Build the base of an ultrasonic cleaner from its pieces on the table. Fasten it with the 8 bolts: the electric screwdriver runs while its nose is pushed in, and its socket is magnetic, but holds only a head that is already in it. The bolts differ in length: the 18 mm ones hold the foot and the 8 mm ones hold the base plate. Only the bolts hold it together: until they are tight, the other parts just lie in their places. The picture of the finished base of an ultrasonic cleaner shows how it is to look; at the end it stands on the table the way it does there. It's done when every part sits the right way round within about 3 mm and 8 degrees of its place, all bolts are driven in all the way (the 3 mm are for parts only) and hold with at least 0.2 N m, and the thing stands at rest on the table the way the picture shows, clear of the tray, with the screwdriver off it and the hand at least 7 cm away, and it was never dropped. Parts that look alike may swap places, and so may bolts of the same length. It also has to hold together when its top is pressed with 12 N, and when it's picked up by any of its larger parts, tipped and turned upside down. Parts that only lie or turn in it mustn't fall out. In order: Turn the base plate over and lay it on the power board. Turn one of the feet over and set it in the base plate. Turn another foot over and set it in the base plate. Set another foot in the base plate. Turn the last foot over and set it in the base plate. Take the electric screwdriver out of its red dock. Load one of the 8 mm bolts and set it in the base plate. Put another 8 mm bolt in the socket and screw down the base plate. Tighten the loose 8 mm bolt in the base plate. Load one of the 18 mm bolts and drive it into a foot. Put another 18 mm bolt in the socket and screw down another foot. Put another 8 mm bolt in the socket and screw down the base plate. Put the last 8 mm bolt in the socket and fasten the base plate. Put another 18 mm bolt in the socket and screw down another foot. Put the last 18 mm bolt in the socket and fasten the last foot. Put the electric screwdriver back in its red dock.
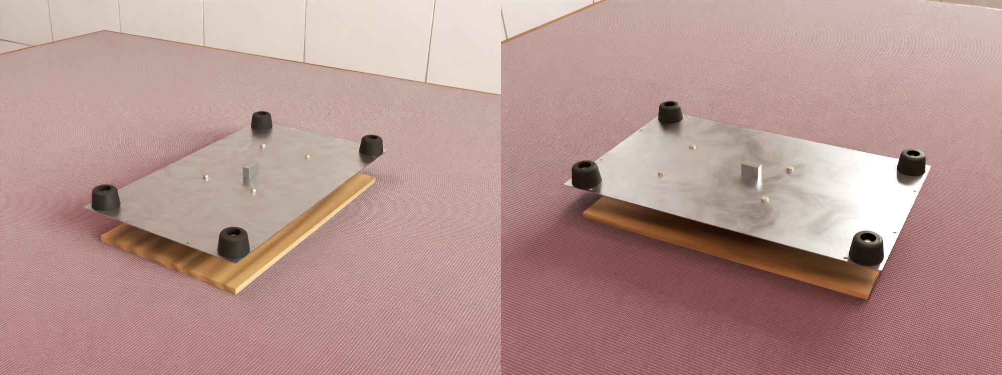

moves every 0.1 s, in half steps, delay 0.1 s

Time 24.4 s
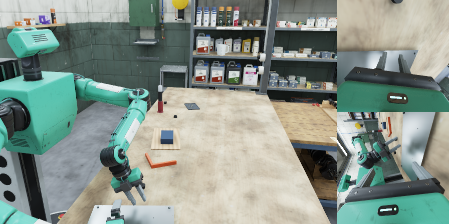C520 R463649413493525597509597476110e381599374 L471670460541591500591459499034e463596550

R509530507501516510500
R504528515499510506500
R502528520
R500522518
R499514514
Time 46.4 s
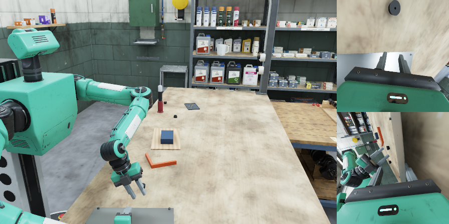C520 R465663430501533594499594467053e381602374 L470667466542591500591458499034e466595556

R498500502488500501482 L488476535e508478523
R498498502492500501500 L491482529
R498500502494500499500 L494488521
L495496513
L497496506
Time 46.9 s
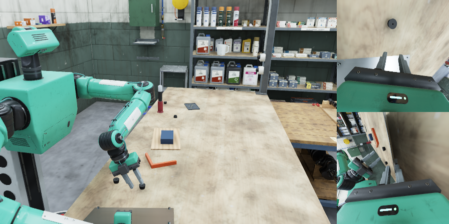C520 R465664430501542591499591458015e381599373 L467661474542591500591458499034e468590562

hold
R498496504500500500493
hold
hold
R498496502500500500494
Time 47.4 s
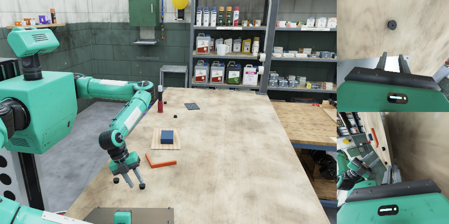C520 R465664430501542591499591458006e380599373 L467661475541591500591459499034e468590563

hold
R500496502
hold
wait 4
R498496504500500500500
hold
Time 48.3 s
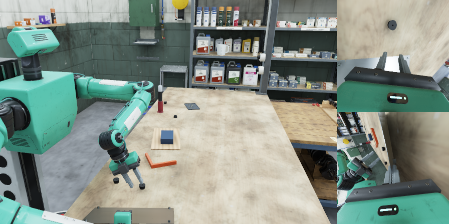C520 R465664430501542591499591458001e380599373 L467661475541591500591459499034e468590563

hold
hold
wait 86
R498492502
R498488502
R498478502500500500500
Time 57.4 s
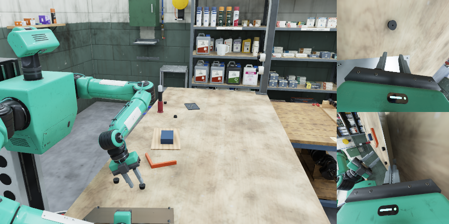C520 R464664430501543590499590457001e380598373 L467661475541591500591459499034e468590563

R498470502500502500500
R502462504498506500500
R505462507494512501500
R507464509488518503500
R507468511484524502500
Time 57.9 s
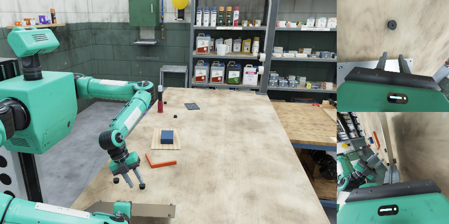C520 R465657431507547588495588453001e377595372 L467661475541591500591459499034e468590563

R507470513482528502500
R507470513481530504500 L498498502500500498500
R505470511481528506500 L496492502500502496500
R503470510483528508500 L492486501499504494500
R505470511483528508500 L482472500495508489500
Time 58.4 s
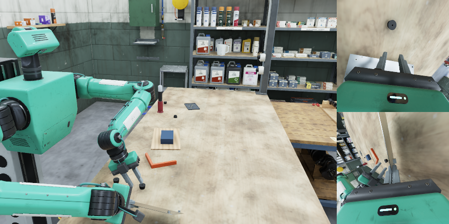C520 R468650433526564572477577440001e368587369 L467660474543590500590457498034e468589562

R505470511483528508500 L472458499494514483500
R503470510483528510500 L468448497492516477500
R501472510483528512500 L464446494493518473500
R503472510484528514500e515476508 L464442494493520473500
R505474511484530514500e519484508 L464440494493520473500e490454485
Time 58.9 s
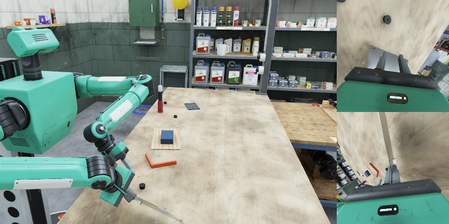C520 R469644435536579550453562437001e367576370 L459648473559580488579440489034e467582561

R503476510486530515500 L462440494493520473500
R501474510486528515500 L462438496491520473500
R499476510486528515500e533474516 L462438498491520473500
R501476512488528517500e537482516 L464438498493520473500
R501478512490528517500 L462440496493520473500
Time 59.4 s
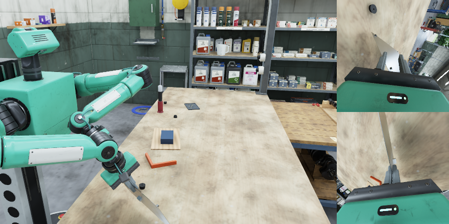C520 R470638437534590527429544446001e374568373 L450632471573562470559421481034e464569558

R501476512490530517500 L464442496493518473500
R499476514490530519500 L477456493492516477500
R499478514490528519500 L497474486494514481500e488476495
R499478514492528519500 L525496474495508487500
R497478512494528519500 L548518463499504494500
